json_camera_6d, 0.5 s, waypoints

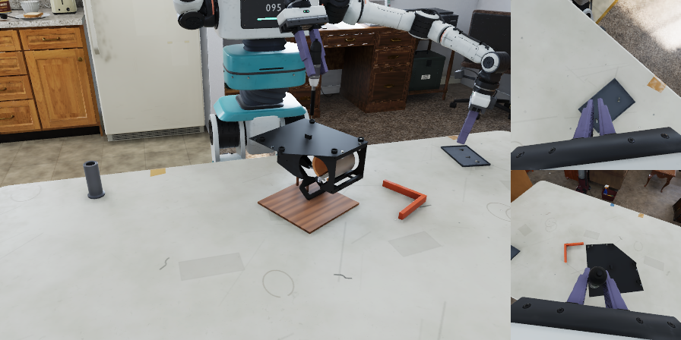R 163 -265 1172, 27 96 -3, -88 23 -43, 30. L 675 -102 1445, -14 84 52, 43 -42 80, 11. Base. Camera 659, 0 -88 -47
{"right": {"position": [0.163, -0.265, 1.172], "rotation": [0.403, -0.138, -0.905, -0.875, 0.230, -0.425], "gripper": 0.030}, "left": {"position": [0.675, -0.102, 1.445], "rotation": [-0.889, -0.343, 0.304, 0.435, -0.423, 0.795], "gripper": 0.011}, "base": [0.000, 0.000, 0.000]}

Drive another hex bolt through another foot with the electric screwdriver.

{"right": {"position": [0.163, -0.265, 1.171], "rotation": [0.403, -0.138, -0.905, -0.876, 0.229, -0.425], "gripper": 0.001}, "left": {"position": [0.700, -0.068, 1.471], "rotation": [-0.820, -0.410, 0.401, 0.555, -0.393, 0.734], "gripper": 0.011}, "base": [0.000, 0.000, 0.000]}
